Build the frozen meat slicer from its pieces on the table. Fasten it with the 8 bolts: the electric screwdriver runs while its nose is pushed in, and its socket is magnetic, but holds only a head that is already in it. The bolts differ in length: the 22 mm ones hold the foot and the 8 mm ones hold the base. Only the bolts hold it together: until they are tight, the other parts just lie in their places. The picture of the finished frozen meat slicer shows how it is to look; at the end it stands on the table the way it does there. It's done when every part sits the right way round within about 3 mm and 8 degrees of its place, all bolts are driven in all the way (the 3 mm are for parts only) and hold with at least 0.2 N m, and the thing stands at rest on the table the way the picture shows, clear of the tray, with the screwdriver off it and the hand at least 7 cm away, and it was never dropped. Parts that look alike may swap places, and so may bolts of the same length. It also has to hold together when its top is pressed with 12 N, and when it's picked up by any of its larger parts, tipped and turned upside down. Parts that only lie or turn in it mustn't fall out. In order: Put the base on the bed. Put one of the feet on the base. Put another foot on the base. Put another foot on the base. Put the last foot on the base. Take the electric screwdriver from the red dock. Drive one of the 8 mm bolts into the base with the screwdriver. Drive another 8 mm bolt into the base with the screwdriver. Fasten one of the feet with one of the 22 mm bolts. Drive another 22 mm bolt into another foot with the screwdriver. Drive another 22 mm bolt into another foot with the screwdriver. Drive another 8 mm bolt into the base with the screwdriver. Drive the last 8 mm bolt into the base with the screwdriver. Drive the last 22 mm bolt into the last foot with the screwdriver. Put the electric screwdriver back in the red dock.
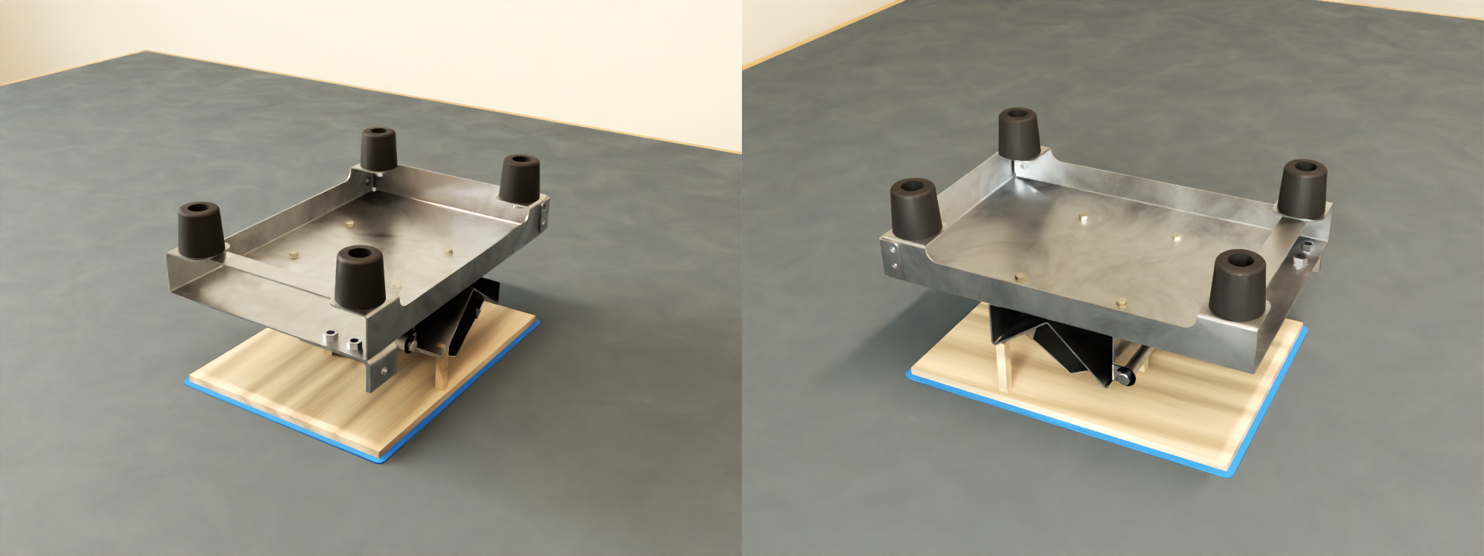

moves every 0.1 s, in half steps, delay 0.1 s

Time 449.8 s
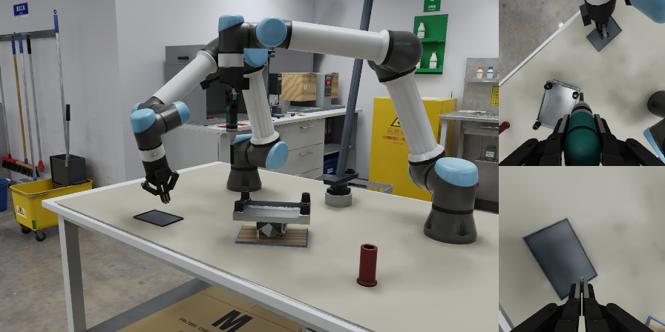C513 R433608598516594529589473537001 L487542589500600501480499598035

R526480498521532493500
R526482500521534493500
R528484500519534493500
R528484500519532493500
R530484500521532493500
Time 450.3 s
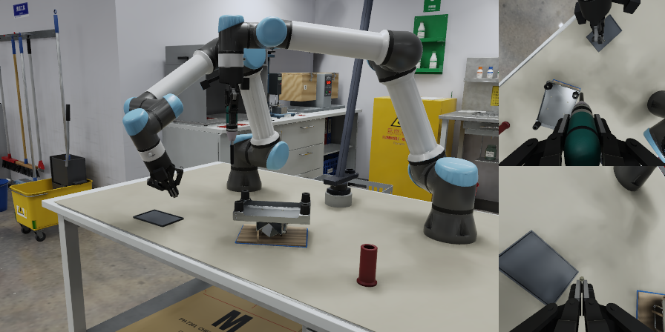C513 R441603598533586539593464499001 L488542589500600501480499598035

R530486500521532493500
R530488498521532493500
R528486498519532493500
R528488500519534493500
R530488500519534493500
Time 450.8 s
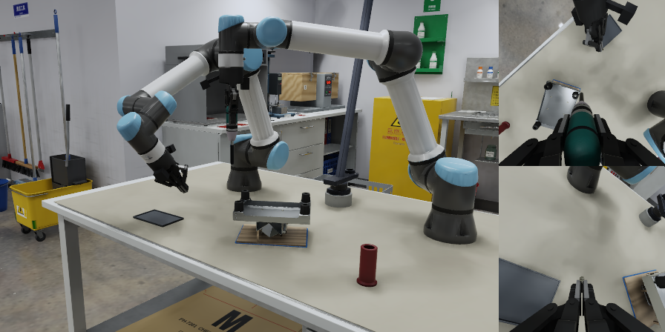C513 R449599598550576542586463464001 L487542589500600501480499598035

R530490500521532493500
R530490500521532493500
R530490498519532493500
R530490498519534493500
R530490498519534493500
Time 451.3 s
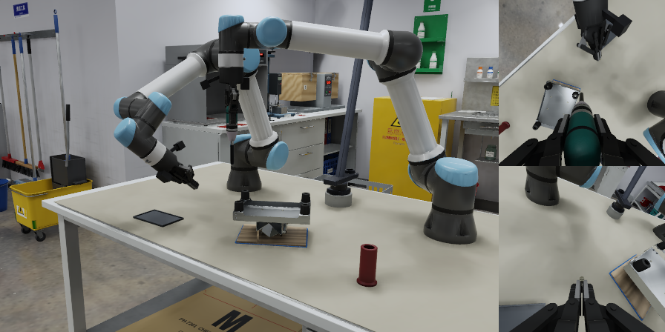C513 R457596597564566539571468437001 L487542589500600501480499598035

R530490498519532493500
R532490497520532495500
R532490497520532495500
R530490496519534493500
R530490498519534493500
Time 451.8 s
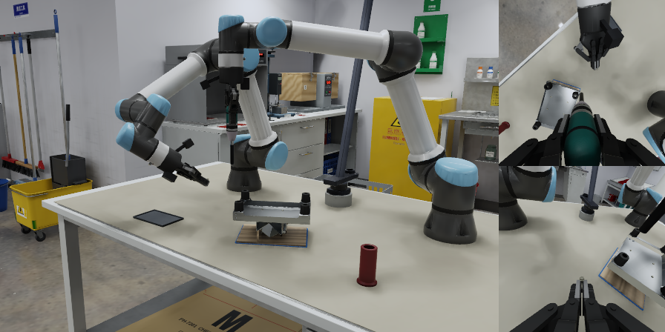C513 R466593597579555527543481412001 L487542589500600501480499598035

R530490498519532493500
R530490498520532495500
R528490498518530495500
R524490499516528496500
R516492500512522496500
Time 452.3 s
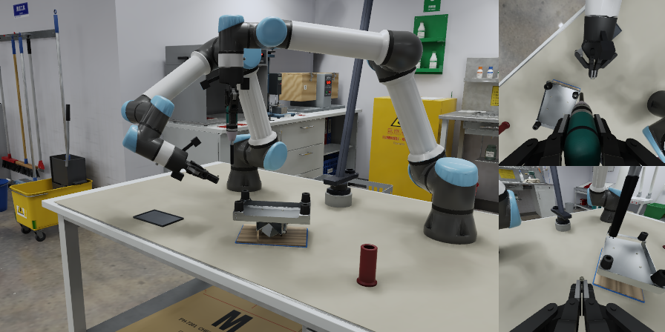C513 R474591596587548513518495402001 L487542589500600501480499598035

R510494501508514497500
hold
hold
R500500500500500500500
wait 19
L500498500500498502500
L502500502501496504500
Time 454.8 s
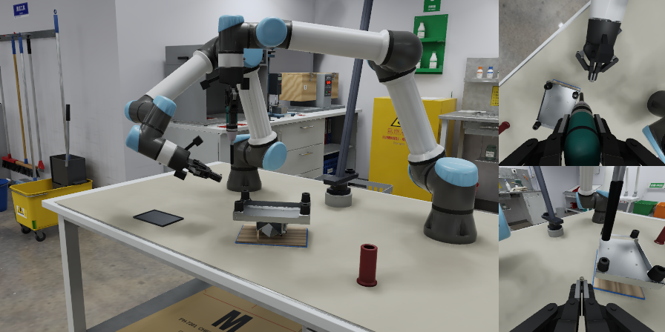C513 R475590596588546508509500400001 L487542589500600501480499598035

L505500503501490506500
L507502509503482510500
L510504513504476514500
L510506515504472516500
L510506515503470518500
